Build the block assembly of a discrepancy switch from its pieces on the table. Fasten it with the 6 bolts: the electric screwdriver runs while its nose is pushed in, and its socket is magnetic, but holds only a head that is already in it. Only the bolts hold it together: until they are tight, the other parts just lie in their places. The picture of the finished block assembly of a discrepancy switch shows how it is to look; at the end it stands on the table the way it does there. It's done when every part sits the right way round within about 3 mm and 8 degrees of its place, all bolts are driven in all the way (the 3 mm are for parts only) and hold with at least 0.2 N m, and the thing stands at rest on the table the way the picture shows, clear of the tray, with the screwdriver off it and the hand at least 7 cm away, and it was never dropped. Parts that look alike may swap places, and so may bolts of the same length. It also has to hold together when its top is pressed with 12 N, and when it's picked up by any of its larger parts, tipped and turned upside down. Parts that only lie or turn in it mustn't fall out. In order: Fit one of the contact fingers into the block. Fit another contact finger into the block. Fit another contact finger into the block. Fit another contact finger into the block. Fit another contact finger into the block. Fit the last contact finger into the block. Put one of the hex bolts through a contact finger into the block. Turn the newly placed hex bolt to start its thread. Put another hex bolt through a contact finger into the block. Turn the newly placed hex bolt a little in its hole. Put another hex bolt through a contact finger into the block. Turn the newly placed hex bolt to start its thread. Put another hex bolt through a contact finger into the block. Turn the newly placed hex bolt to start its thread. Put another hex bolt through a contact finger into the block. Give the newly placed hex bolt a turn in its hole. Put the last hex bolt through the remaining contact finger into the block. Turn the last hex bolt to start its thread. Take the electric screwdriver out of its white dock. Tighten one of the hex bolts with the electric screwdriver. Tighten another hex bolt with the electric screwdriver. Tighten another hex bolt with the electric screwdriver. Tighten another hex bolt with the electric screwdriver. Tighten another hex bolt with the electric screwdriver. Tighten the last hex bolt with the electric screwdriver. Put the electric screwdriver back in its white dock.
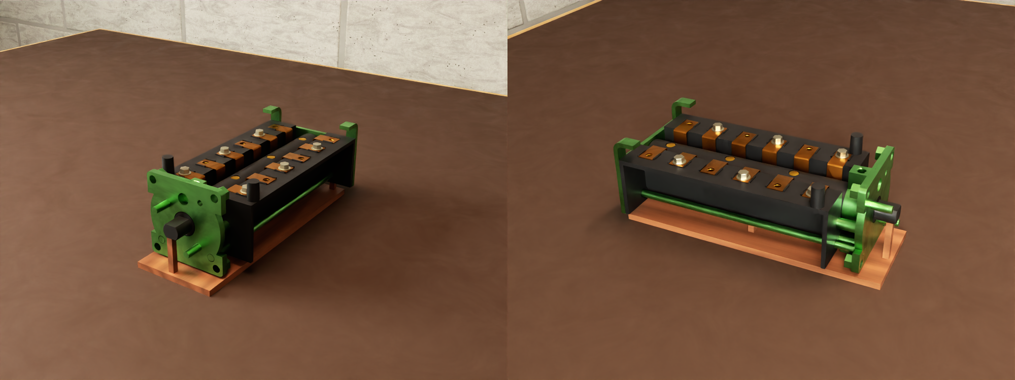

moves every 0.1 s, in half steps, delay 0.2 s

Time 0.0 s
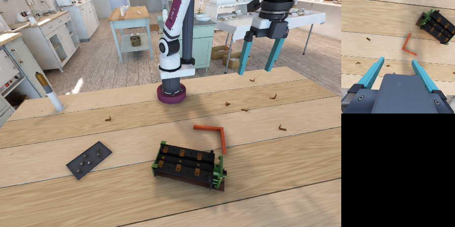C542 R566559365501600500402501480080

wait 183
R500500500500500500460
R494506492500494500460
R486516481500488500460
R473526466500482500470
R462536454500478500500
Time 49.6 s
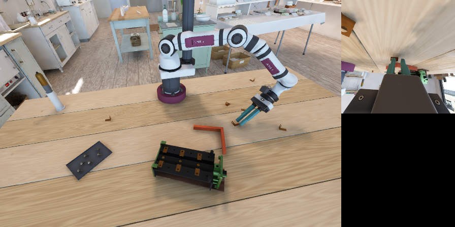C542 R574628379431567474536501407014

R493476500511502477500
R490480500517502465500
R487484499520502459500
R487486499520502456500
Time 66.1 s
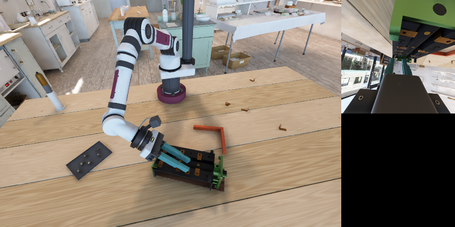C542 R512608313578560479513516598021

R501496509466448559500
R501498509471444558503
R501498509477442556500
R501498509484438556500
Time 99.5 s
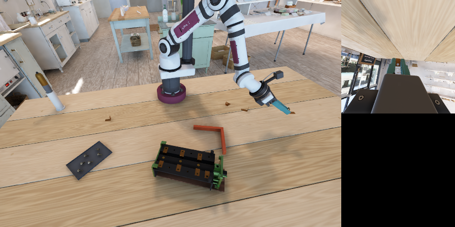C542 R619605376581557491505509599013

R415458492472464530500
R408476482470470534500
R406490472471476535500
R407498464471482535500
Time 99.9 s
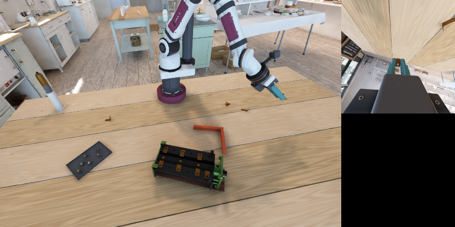C542 R604593376571570500474526593013

R408504458471486535500
R410508457474488536500
R408510455476490535500
R410510451476492535500
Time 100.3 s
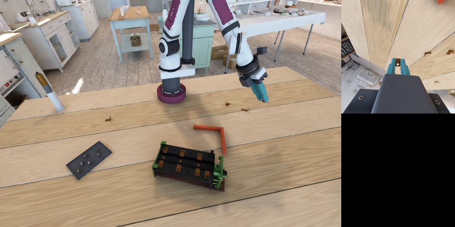C542 R583592369552585492454536581013

R412508450476494535500
R414506449476494535500
R414508449477492534500
R413508447477492534500
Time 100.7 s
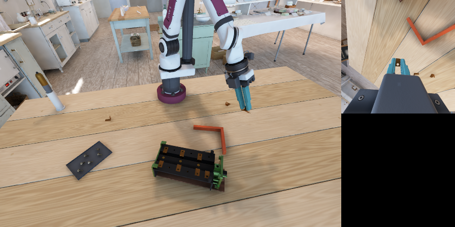C542 R564594358531593478440537571013

R413506447476490535500
R414508446477488536500
R415510443480488537500
R416512442480486537500
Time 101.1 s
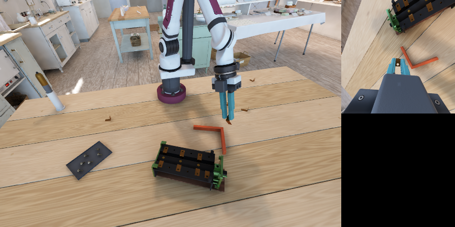C542 R545596347511593464427532560013

R416514442478480538500
R420520444481474538500
R430528447485470538500
R441532456487468534500
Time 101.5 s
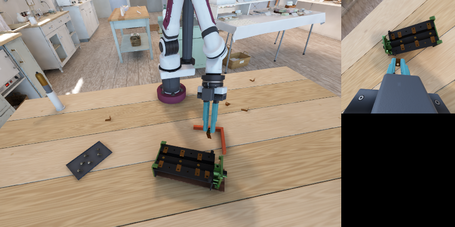C542 R527599335492587451413518545013

R463532473492474523500
R483528487497484512500
R494516495
hold
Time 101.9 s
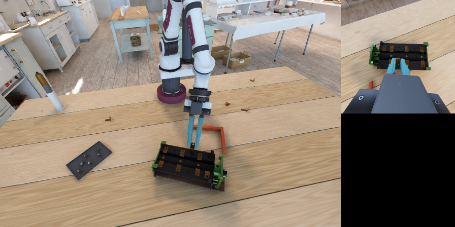C542 R516606327486581443403501525013

hold
hold
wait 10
R500504500
R500514500
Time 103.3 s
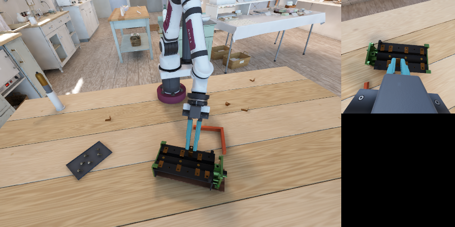C542 R516608327486581442403500524013

R500524500
R501526502
R502522503500498500500
R501518504
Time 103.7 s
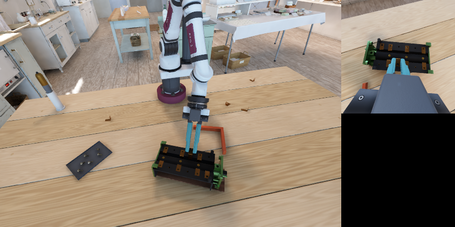C542 R516612327486580442403500524013

R500514503500500500500
R500508500
R500504500
R500504500
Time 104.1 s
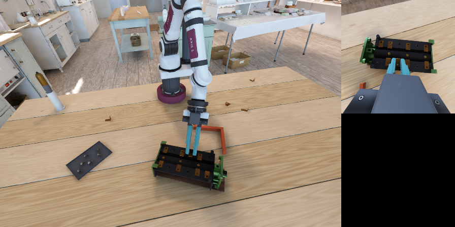C542 R516615327486580442403500523013

hold
hold
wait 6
R500500503
R500500503500500500515
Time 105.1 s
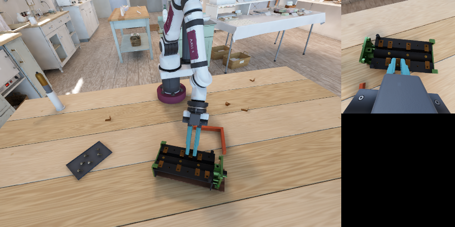C542 R516616327486580442403500523013

R500500500500500500503
hold
hold
hold
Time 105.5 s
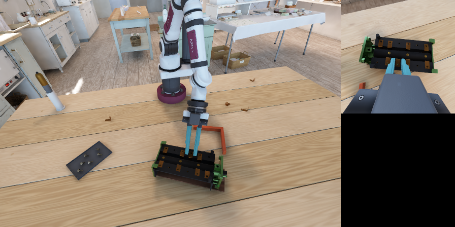C542 R516616327486580442403500523023

hold
hold
hold
hold
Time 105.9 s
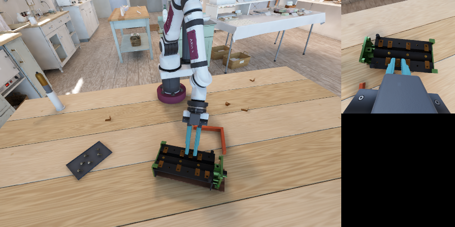C542 R516616327486580442403500523016

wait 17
R500498500
R500492500
R500486500
R500482500500500500503
R500478500501500502500
R499478498503500500500
